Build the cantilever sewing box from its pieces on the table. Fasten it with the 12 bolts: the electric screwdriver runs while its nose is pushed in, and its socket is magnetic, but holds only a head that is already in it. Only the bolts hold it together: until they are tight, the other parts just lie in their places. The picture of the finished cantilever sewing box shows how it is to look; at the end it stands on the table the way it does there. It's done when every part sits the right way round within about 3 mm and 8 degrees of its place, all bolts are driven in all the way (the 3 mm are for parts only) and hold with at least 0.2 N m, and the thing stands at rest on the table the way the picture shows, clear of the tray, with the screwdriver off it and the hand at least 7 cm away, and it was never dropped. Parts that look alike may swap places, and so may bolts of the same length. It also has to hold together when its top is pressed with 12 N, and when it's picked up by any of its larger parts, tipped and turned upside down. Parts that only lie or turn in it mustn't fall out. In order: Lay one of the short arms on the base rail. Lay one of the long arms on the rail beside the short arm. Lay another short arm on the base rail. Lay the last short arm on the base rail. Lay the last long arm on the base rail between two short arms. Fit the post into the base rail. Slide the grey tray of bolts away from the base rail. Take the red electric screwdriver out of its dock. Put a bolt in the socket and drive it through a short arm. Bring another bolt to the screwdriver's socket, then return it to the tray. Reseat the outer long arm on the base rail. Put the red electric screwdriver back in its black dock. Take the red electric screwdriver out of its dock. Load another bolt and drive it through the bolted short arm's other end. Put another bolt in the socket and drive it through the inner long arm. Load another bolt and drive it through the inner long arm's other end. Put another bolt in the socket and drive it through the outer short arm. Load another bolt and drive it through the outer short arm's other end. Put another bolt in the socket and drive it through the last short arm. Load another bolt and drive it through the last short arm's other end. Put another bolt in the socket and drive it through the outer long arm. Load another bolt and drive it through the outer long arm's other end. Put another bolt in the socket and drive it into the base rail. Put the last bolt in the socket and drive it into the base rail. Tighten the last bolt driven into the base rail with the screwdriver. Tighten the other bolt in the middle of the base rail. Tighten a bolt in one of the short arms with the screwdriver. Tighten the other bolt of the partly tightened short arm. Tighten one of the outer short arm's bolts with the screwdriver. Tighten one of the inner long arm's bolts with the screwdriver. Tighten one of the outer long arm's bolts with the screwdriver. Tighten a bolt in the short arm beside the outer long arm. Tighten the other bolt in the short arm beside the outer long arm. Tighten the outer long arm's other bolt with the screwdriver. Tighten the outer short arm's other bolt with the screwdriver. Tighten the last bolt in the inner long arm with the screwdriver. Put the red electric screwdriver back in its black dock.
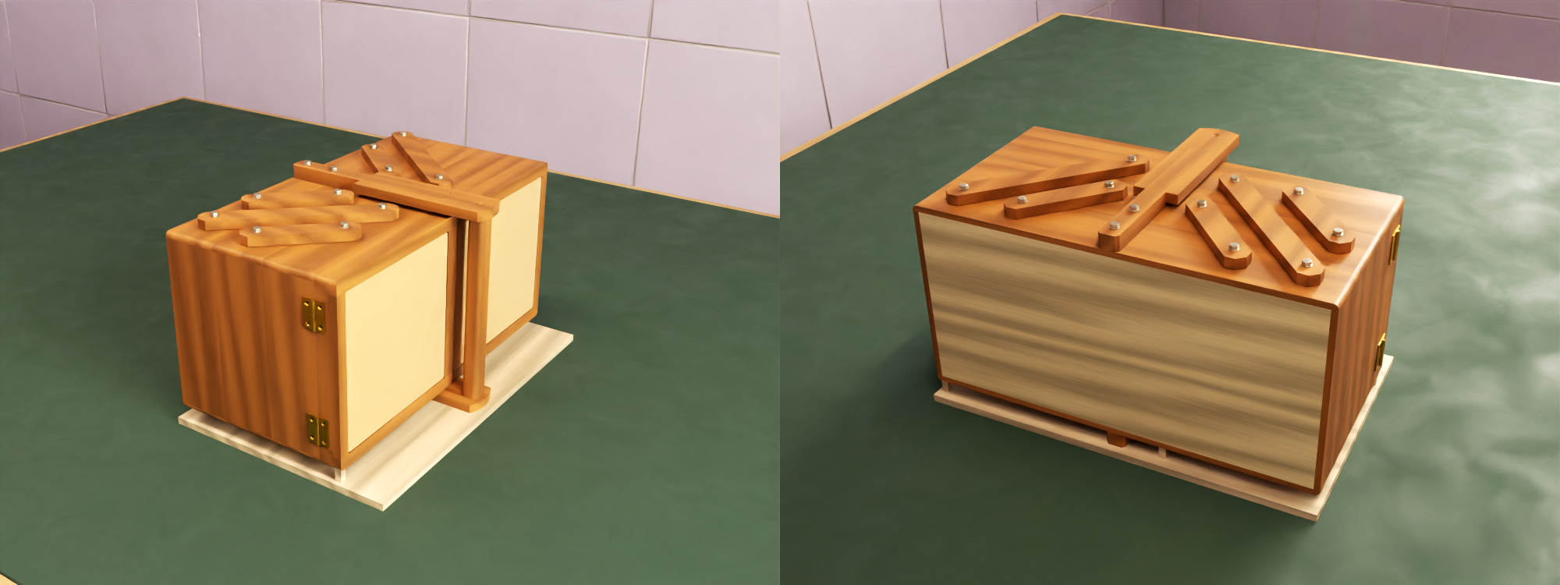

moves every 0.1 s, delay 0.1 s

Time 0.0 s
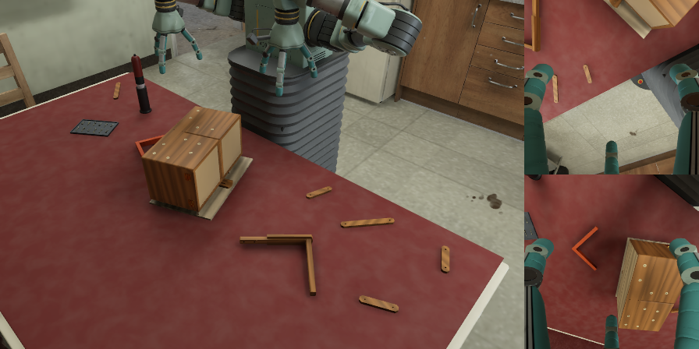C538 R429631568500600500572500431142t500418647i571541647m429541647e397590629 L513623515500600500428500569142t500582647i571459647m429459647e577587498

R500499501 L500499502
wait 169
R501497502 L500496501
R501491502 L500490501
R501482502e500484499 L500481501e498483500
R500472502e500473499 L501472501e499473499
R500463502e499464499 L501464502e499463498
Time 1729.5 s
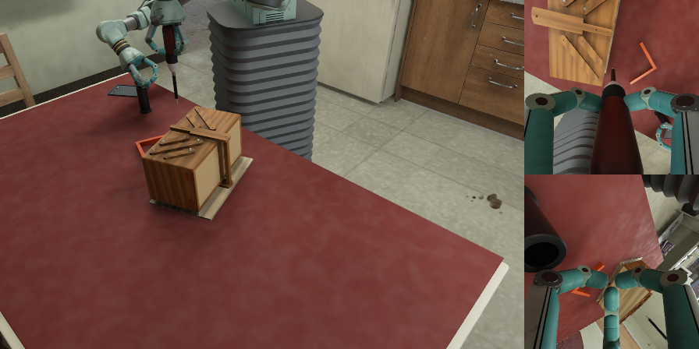C538 R394675618559571462562430465010t500487633i511507632m489506632e392634703 L435617542499600496407497464025t500523632i518491632m483492632e503569526

R475511544513494522500 L541512456502487499500
R474514545513495522500 L530517469501490500500
R474516546513495522500t500499500i501500500 L519518483
R474518546512496523500 L509512494500497500500
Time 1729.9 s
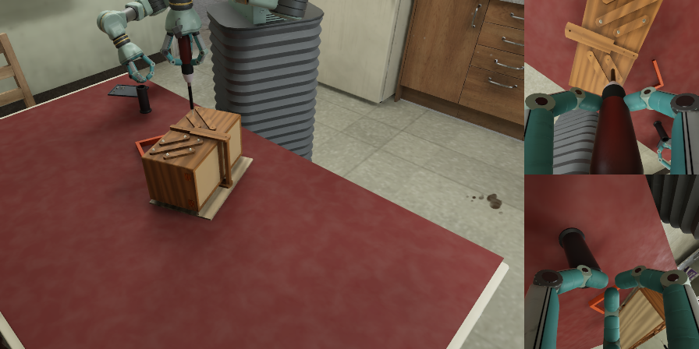C538 R386679631544587477577451461011t500487632i511507632m488507632e388627710 L448620528500600498413499451025t500523632i518491632m483492632e517575524

R474519547512497523500
R473519547511497524500
R473519547511498524500e499496525
R475518543509498522500 Le497497500
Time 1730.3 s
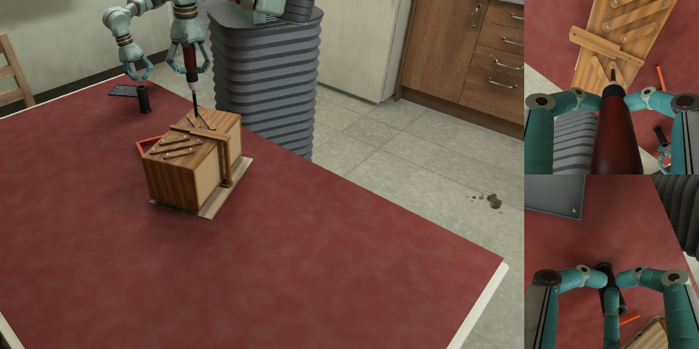C538 R378685645523597490588475459012t500486633i512507632m488507632e387623718 L450623526500600499414500448025t500523632i518491632m483492632e519577523

R479515537508498518500
R486510526505499513500
hold
hold
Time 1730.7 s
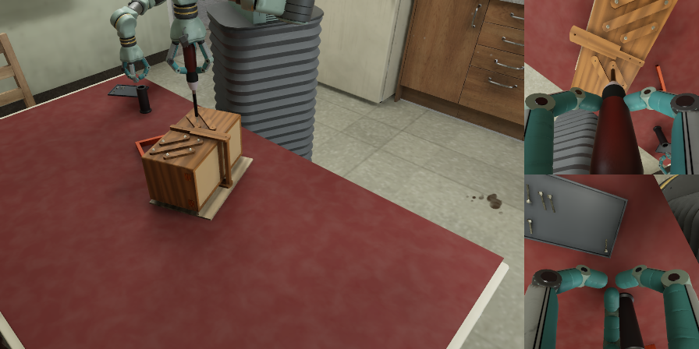C538 R370691657501600499591498459012t500486633i512507632m488507632e387622726 L450623526500600498414500448025t500523632i518491632m483492632e519577524

hold
hold
hold
hold
hold
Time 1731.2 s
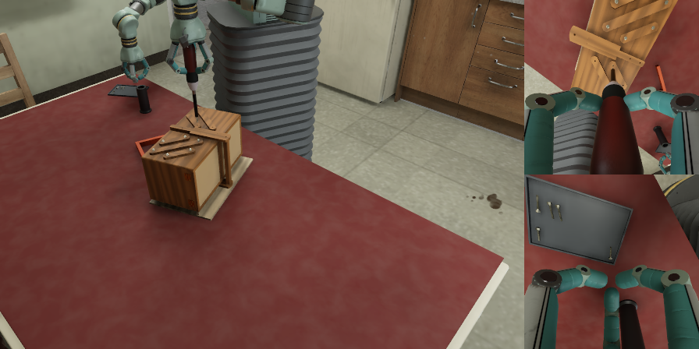C538 R370691658500600500591500459012t500486633i512507632m488507632e387622726 L450623526500600499414500448025t500523632i518491632m483492632e519577524

hold
hold
hold
hold
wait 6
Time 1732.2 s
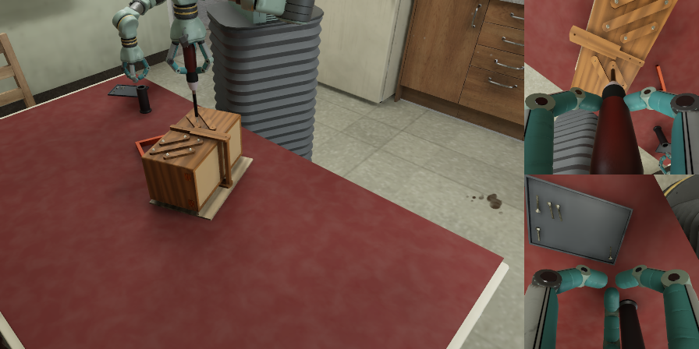C538 R370691658500600500591500459012t500486633i512507632m488507632e387622726 L450623526500600499414500448025t500523632i518491632m483492632e519577524

hold
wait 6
L501498501
L500499499
L500500498
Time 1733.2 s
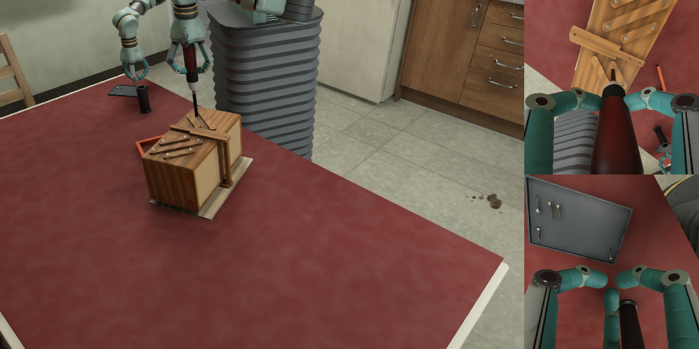C538 R370691658500600500591500459012t500486633i512507632m488507632e387622726 L450623526500600498414500448025t500523632i518491632m483492632e519577523

L500500497
L501500498
L501500500
L501501501
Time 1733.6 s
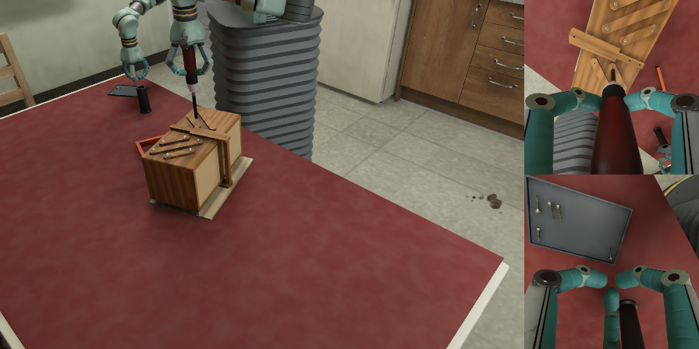C538 R370691658500600500591500459012t500486633i512507632m488507632e387622726 L450624524500600499414500449025t500523632i518491632m483492632e519577523

hold
L501500501
L501500501
L501500501
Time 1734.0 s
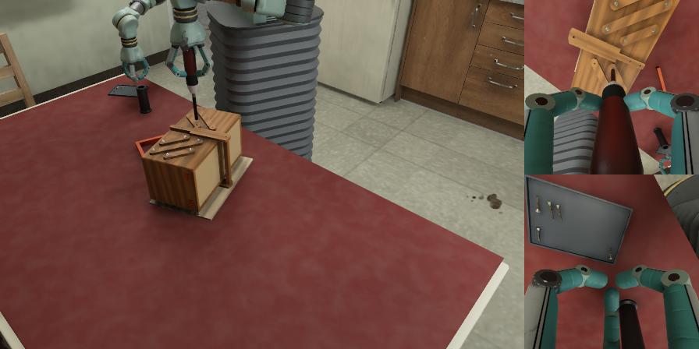C538 R370691658500600500591500459012t500486633i512507632m488507632e387622726 L450625524500600499414500448025t500523632i518491632m483492632e519578523

L501500502
L501500502
L501500502
L501500502
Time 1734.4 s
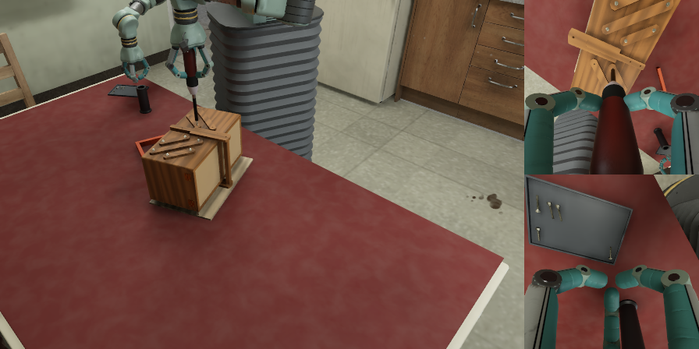C538 R370691658500600500591500459012t500486633i512507632m488507632e387622726 L450626524500600499414500448025t500523632i518491632m483492632e520578523

L501500502
L501500502
L500500501
L500500501
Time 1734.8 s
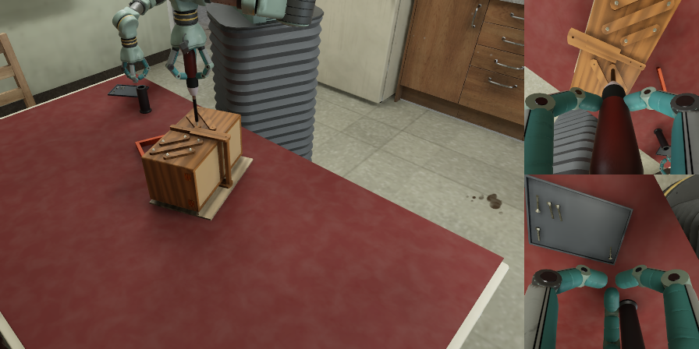C538 R370691658500600500591500459012t500486633i512507632m488507632e387622726 L450627524500600498414500448025t500523632i518491632m483492632e520578523

L500500501
L500500502
L500500502
L501500502
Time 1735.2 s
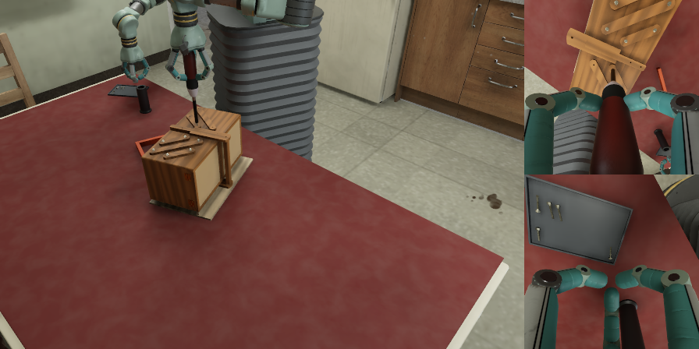C538 R370691658500600500591500459012t500486633i512507632m488507632e387622726 L450628524500600499414500448025t500523632i518491632m483492632e520579523

L501500502
hold
L501499502
hold
hold
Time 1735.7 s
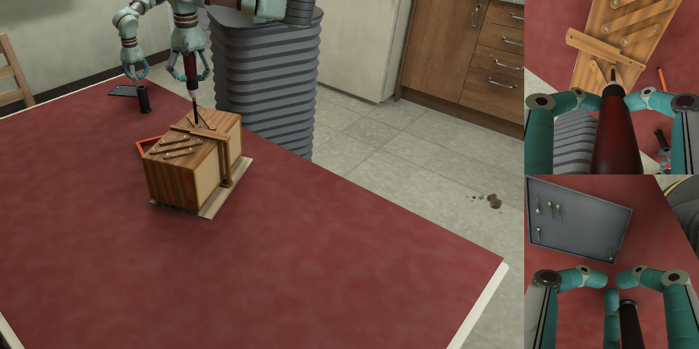C538 R370691658500600500591500459012t500486633i512507632m488507632e387622726 L450628524500600498414499448025t500523632i518491632m483492632e520579523

hold
hold
L501497501
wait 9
L501499502
L501500502
hold
hold
hold
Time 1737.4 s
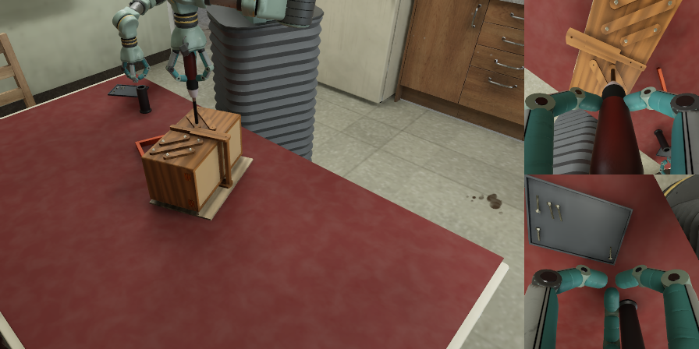C538 R370691658500600500591500459012t500486633i512507632m488507632e387622726 L450628524500600498414499448025t500523632i518491632m483492632e520579523

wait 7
Lm517509487
L501499502
L502498502
hold
hold
hold
hold
hold
Li482512485
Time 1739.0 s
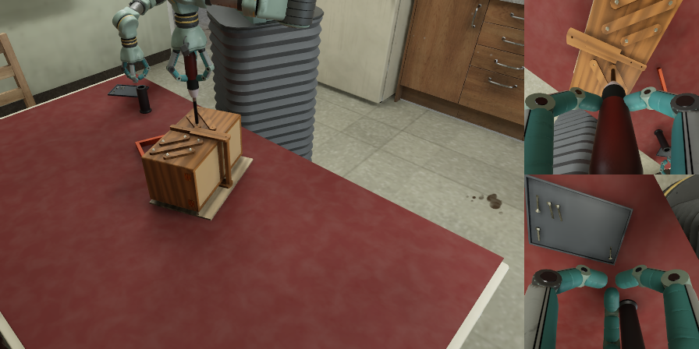C538 R370691658500600500591500459012t500486633i512507632m488507632e387622726 L450628524500600498414499448025t500523632i518491632m483491632e520579523

hold
hold
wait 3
L502498503
L502498504
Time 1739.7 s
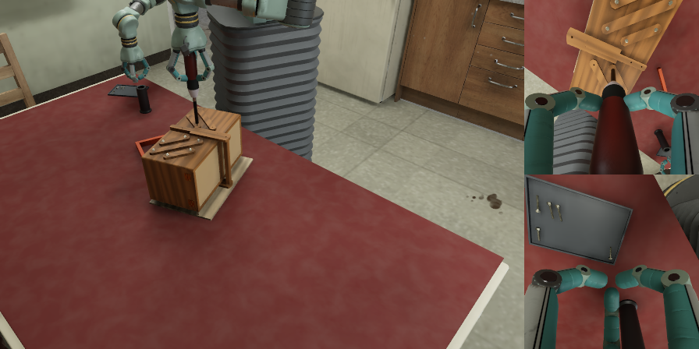C538 R370691658500600500591500459012t500486633i512507632m488507632e387622726 L450628524500600498414499448025t500523632i518491632m483491632e520579523

L501498505
hold
L499498503
L498498502
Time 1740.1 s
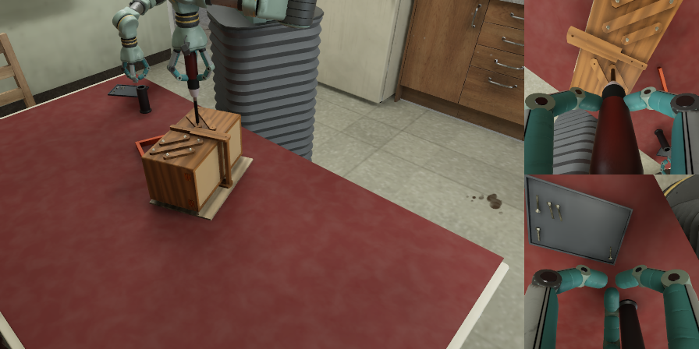C538 R370691658500600500591500459012t500486633i512507632m488507632e387622726 L450628525500600498414499448025t500523632i518491632m483491632e520579523

L498498501
L499498500m517510487
L500498499
L502498499
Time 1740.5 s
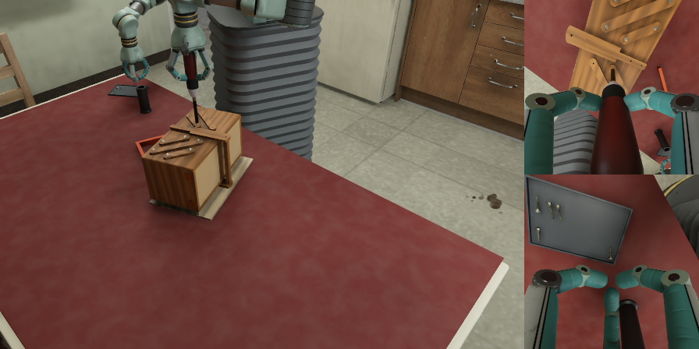C538 R370691658500600500591500459012t500486633i512507632m488507632e387622726 L450628525501600498414500448025t500523632i518491632m483491632e519579523

L503498500
L504498502
hold
L502497504
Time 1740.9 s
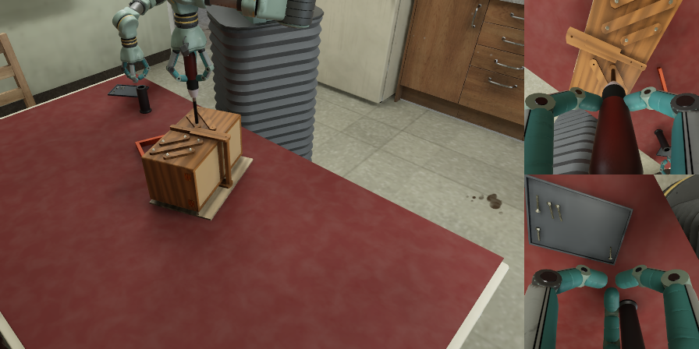C538 R370691658500600500591500459012t500486633i512507632m488507632e387622726 L450628524500600499414500448025t500523632i518491632m483491632e520579523

hold
L500497503
L499497502
hold
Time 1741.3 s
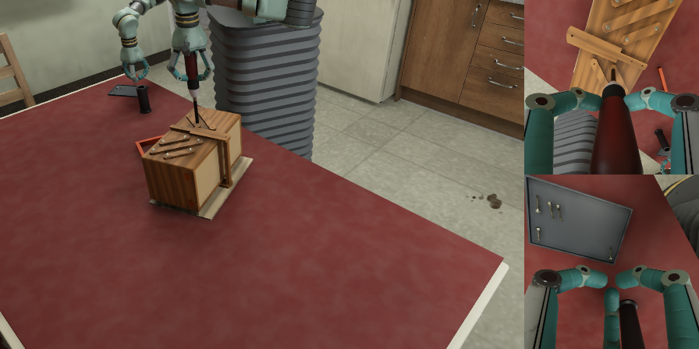C538 R370691658500600500591500459012t500486633i512507632m488507632e387622726 L450628525500600498414499448025t500523632i518491632m483491632e520579523

L499498501
L500498501
L501498501
hold
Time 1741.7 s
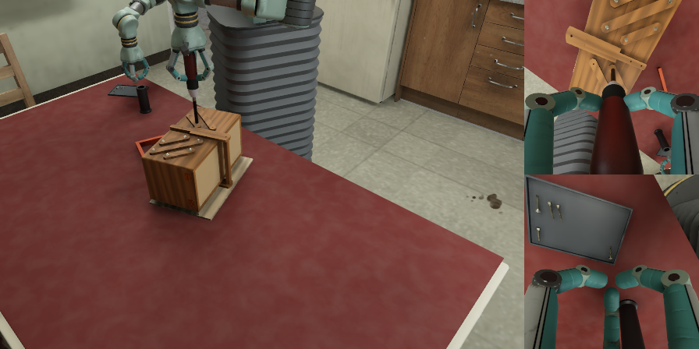C538 R370691658500600500591500459012t500486633i512507632m488507632e387622726 L450628525500600498414499448025t500523632i518491632m483491632e520579523

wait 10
L501498502
L501499502
hold
hold
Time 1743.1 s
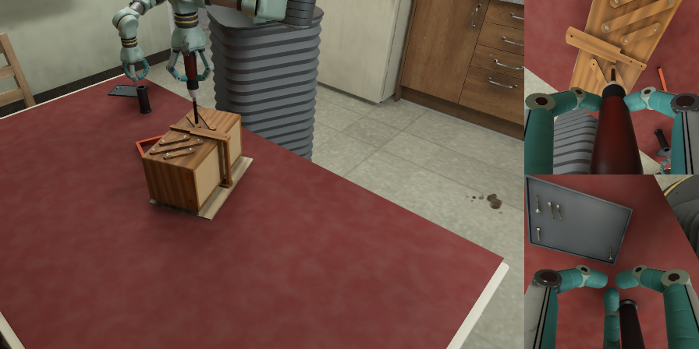C538 R370691658500600500591500459012t500486633i512507632m488507632e387622726 L450628525500600498414499448025t500523632i518491632m483491632e520579523

L501499502
hold
hold
hold
hold
hold
hold
hold
hold
hold
hold
hold
hold
hold
hold
hold
hold
Li481511485
hold
hold
hold
hold
hold
hold
hold
hold
hold
hold
hold
Li481512485
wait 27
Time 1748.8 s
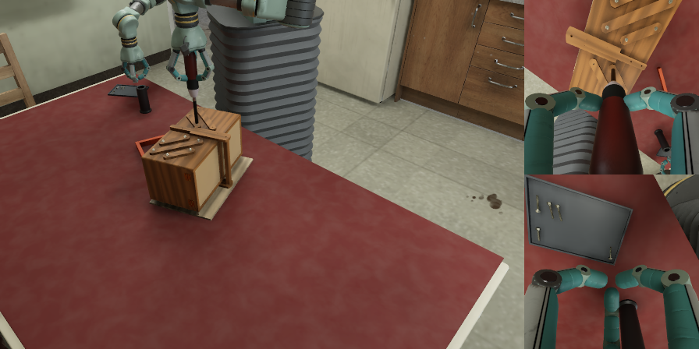C538 R370691658500600500591500459012t500486633i512507632m488507632e387622726 L450628525500600498414499448025t500523632i518491632m483492632e520579523

hold
hold
hold
hold
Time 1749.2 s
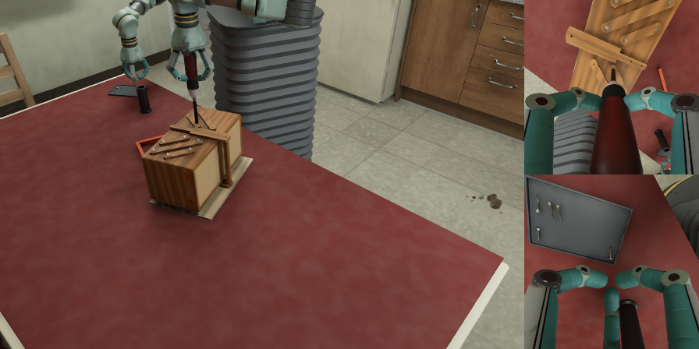C538 R370691658500600500591500459012t500486633i512507632m488507632e387622726 L450628525500600498414499448025t500523632i518491632m483492632e520579523

hold
hold
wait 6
R500505501500501500500
R500515501500502500500
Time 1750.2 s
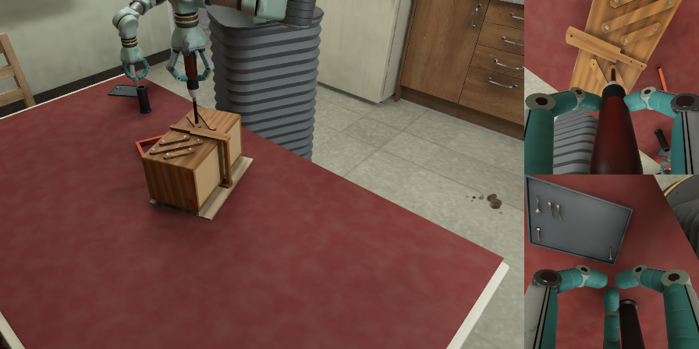C538 R370691658500600500591500459012t500486633i512507632m488507632e387622726 L450628525500600498414499448025t500523632i518491632m483491632e520579523

R499527501500503500500 L501500501
R499538501500504500500 L500502501
R499540501 L500504501
R500537501t500501500 L500504501
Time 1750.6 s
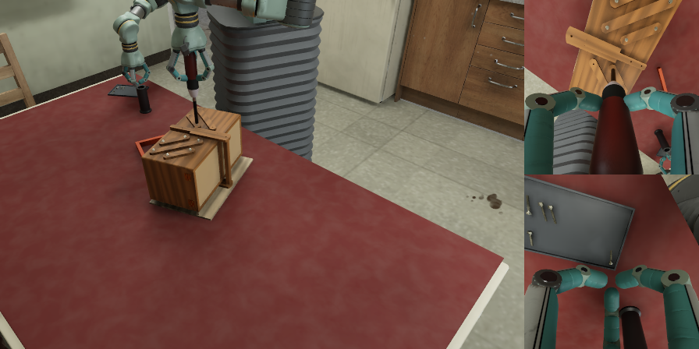C538 R369699658500600500590500456012t500486633i512507632m488507632e389628724 L450629525500600498414499448025t500523632i518491632m483491632e520579523

R501527501t500502499i498499499m501499499 L501504501
R501517501t500503498i496498497m504497497
Rt500505497i493496496m507496496
R500503501
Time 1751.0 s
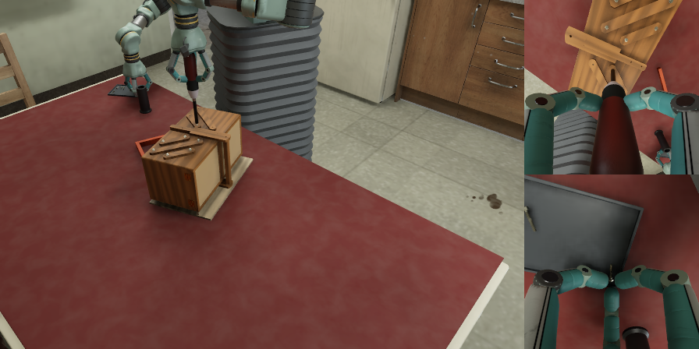C538 R369708658500600500590500455007t500488631i510506631m490505631e391632723 L450629525500600498414499448025t500523632i518491632m483491632e520580523

Rt500503499
Rt500503499i496498498m504498498
hold
hold
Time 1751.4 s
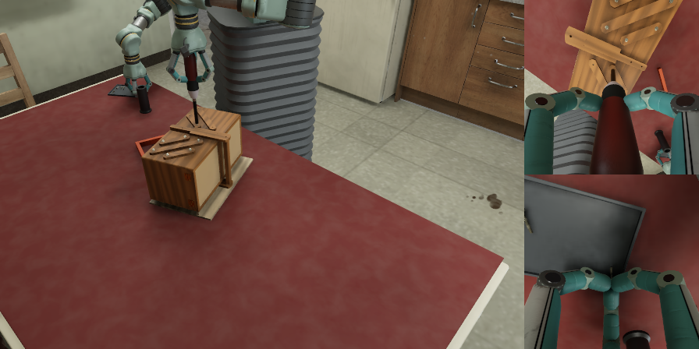C538 R369708658500600500590500455001t500491630i507504629m493504629e391632723 L450629525500600498414499448025t500523632i518491632m483491632e520580523

R499500503t500503499i497498499m504498498
R497500505i497498499
R493500509 L501502501
R489500512t500503499i496498499m504498498
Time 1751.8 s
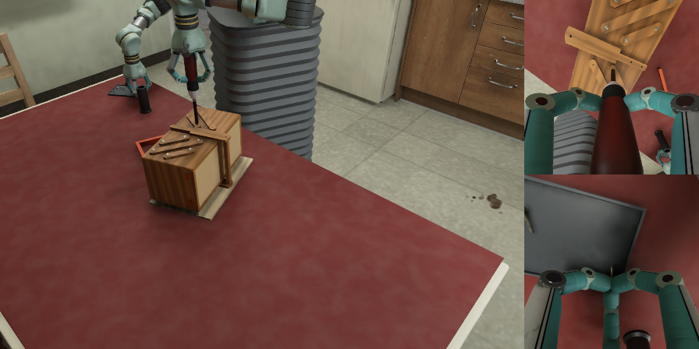C538 R369708658500600500590500456000t500491630i506503629m493503630e391632723 L450630525500600498414499448025t500523632i518491632m483491632e520580523

R486501514
R486501515 L500502501
R487502514t500501499i498499499m502499499
R489502513t500500499i500499500m501500500
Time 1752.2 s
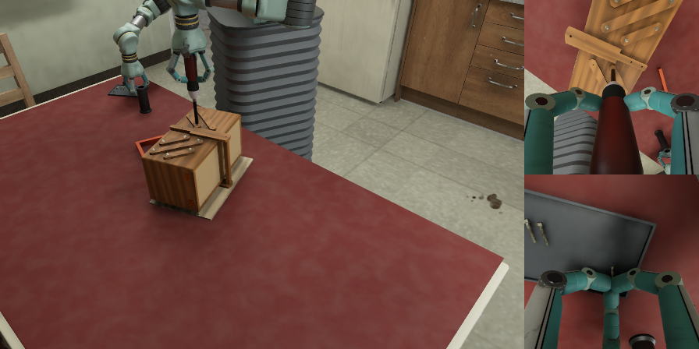C538 R365708662500600500590500456000t500492631i506504629m493503630e391631725 L450630525500600498414499448025t500523632i518491632m483491632e520580523

R491500510t500498500i501500500m499501500
R494498507t500497500i502501500m498501500
R497491503500501500500
R499482501500502500500i502501501
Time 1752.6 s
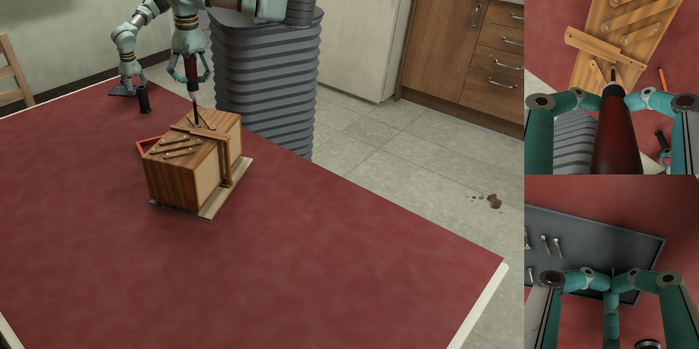C538 R363708665500600500590500456002t500490631i506504629m492504630e391631727 L450630525500600498414499448025t500523632i518491632m483491632e520580523

R500476500500507501500i502501501m499501500 L501501500
R500477500501513501500t500499501i503502502m498501501
R500482500502519501500t500498502i503502503m498502502
R500485499502524500500m498502502 L501502501
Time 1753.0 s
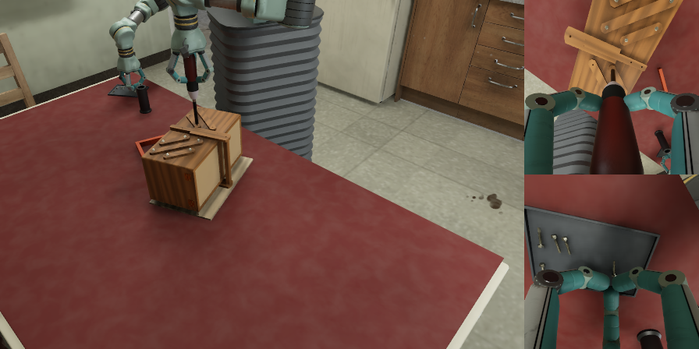C538 R362703665499600500587501451006t500488631i509505630m491505630e390628728 L450630525500600498414499448025t500523632i518491632m483491632e520580523

R499487499502526500500 L501502501
R499488499502527500500i501501501
R499488499503527501500
R499489499503527501500
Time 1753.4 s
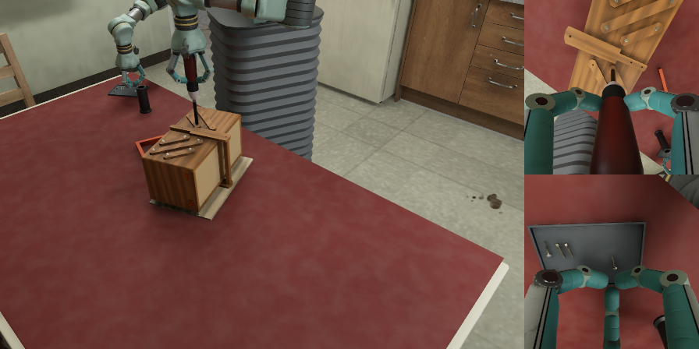C538 R362699665499600503572502431010t500487632i511506632m489507632e389627727 L450630525500600498414499448025t500523632i518491632m483491632e520580523

R499489500503526502500 Li481512484
R499489501503526502500
R499489500503526502500 L501500501
R499489500502527502500e497493492 L501499501
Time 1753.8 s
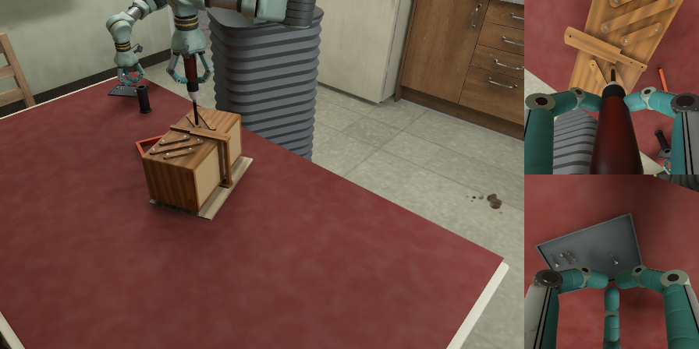C538 R361696664499600506551505414011t500487633i511507633m489507632e389627725 L450630525500600498414499448025t500523632i518491632m483491631e520580523

R499489499502527502500 L501498501
R498489500502527503500 L501496500
R499490500502524502500
R499492500502520502500e497494493
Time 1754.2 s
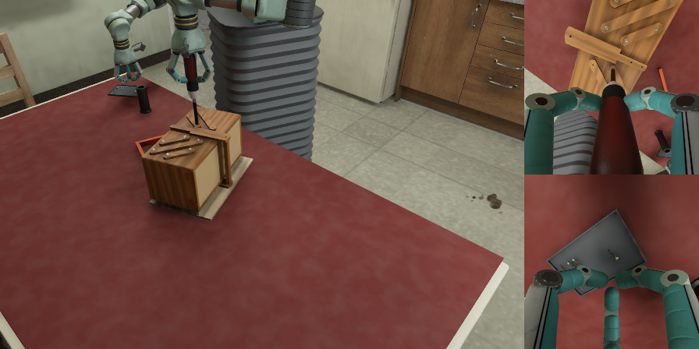C538 R361693664499600508525508404011t500487633i511507633m489507632e388625724 L450630525500600498414500448025t500523632i518491632m483491632e520579523

R500494500501514501500 L501498501
R500496501501508501500
hold
hold
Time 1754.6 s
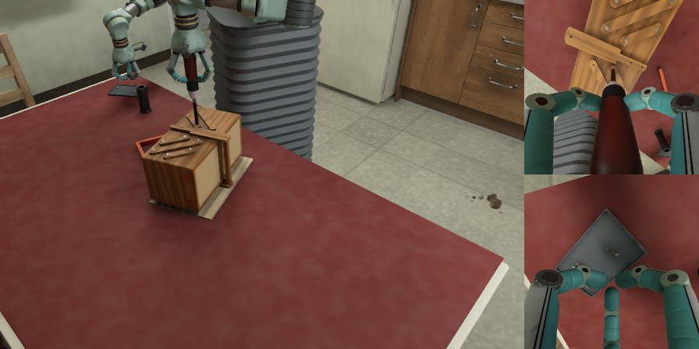C538 R360691664499599510507510401011t500487633i511507633m489507632e387623723 L450629524500600499414500448025t500523632i518491632m483492632e520580523

hold
hold
R501499501
hold
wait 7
